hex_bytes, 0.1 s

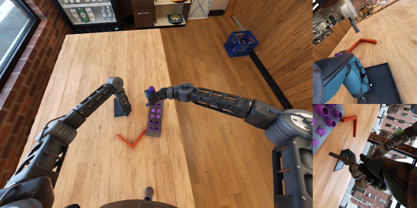R -60 515 315, -67 30 68, -70 4 -71, 0, tips 66 95 79, 21 30 72, 5 27 64, -12 29 63. L -217 710 264, -8 100 -4, -49 0 87, 3, tips 17 -34 107, 18 -60 108, 7 -43 74, -10 -41 66. Base. Head 7 66. Camera 710, 0 91 41, 100 0 0

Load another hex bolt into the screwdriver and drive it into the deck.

800800800800800800FFF8008008008008008008008008008008008007FF800816800800800F84800800800800800800800800800800800800800800800800800
